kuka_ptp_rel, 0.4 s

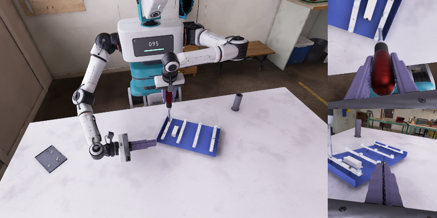R joints 41 32 -53 58 -41 76 -105, 490 -70 81, -9 99 -13, 100 9 0, 2. L joints 98 21 -92 107 -68 90 86, 317 39 194, -26 1 -96, 1 -100 -1, 35. Torso joints 344. Base. Camera 1037 -87 801, -73 10 -68, 17 98 -4

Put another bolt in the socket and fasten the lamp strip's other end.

R: PTP_REL {A1 0.03, A2 -0.03, A3 -0.02, A4 -0.08, A5 0.01, A6 0.03, A7 -0.01}
R: GRIP(0.3)
L: PTP_REL {A1 -0.21, A2 -0.12, A3 -0.15, A4 -0.27, A5 -0.23, A6 -0.10, A7 -0.20}
L: GRIP(24.5)
